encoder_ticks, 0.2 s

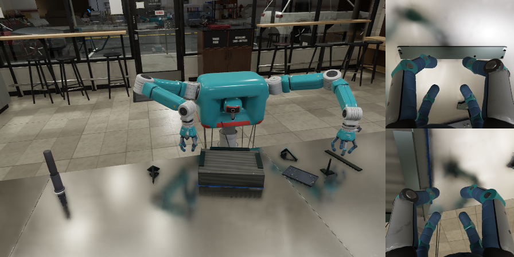R joints 103 82 -99 119 104 -74 -162, 408 -319 129, 0 0 -100, -82 -57 0, 46, tips 0 -29 123, 30 0 123, 0 30 123, -30 0 123. L joints 87 85 -98 87 -75 70 76, 477 498 66, 0 1 -100, 50 87 0, 54, tips 0 34 123, 34 0 123, 0 -34 123, -33 0 123. Torso joints 340. Base. Camera 1515 -421 793, -89 10 -45, 13 99 -3
3224,2985,919,3402,3226,1210,204,46,0,-29,123,30,0,123,0,30,123,-30,0,123,3038,3011,927,3038,1193,2840,2916,54,0,34,123,34,0,123,0,-34,123,-33,0,123,340,0,0,2048

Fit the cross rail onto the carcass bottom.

3222,2983,918,3402,3224,1212,205,46,0,-30,124,30,0,123,0,31,123,-30,0,123,3018,3001,898,3023,1197,2795,2897,55,0,34,123,33,0,123,0,-34,123,-33,0,124,342,0,0,2048
